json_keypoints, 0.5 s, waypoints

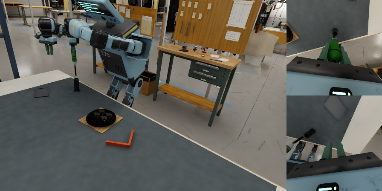R 443 -296 1047, -1 0 -100, 48 -88 -1, 16. L 358 -123 1070, 0 0 -100, -52 -86 0, 33. Base. Camera 1126 1044 1466, -74 -49 -47, -59 80 10
{"right": {"points": [444.2, -296.2, 1167.4, 434.7, -280.3, 1047.5, 451.9, -311.7, 1047.3]}, "left": {"points": [358.0, -122.9, 1190.5, 344.3, -145.4, 1070.5, 371.4, -100.4, 1070.4]}, "base": [0.0, 0.0, 0.000]}

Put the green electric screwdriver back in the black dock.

{"right": {"points": [444.2, -296.1, 1168.0, 434.9, -280.1, 1048.1, 452.1, -311.5, 1047.9]}, "left": {"points": [355.0, -130.0, 1182.9, 349.7, -138.6, 1062.9, 360.1, -121.4, 1062.9]}, "base": [0.0, 0.2, 0.000]}
